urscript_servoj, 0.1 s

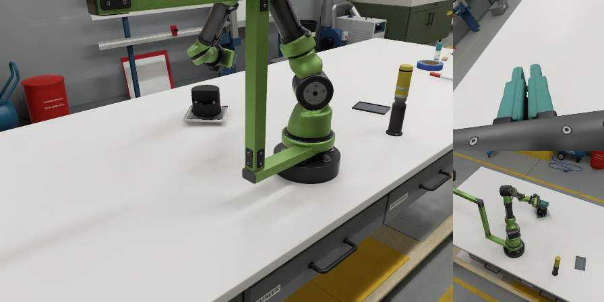R joints -48 21 -35 127 -100 71 -50, 398 -93 961, 41 -86 -30, -91 -39 -14, 8. Camera -573 751 1269, 69 -58 -44, -65 -76 -2
servoj([-0.8426, 0.3683, -0.6102, 2.2123, -1.7448, 1.2426, -0.8763])
rq_move(234)

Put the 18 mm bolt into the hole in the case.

servoj([-0.9125, 0.5007, -0.5700, 2.2131, -1.8454, 1.2859, -0.7820])
rq_move(254)
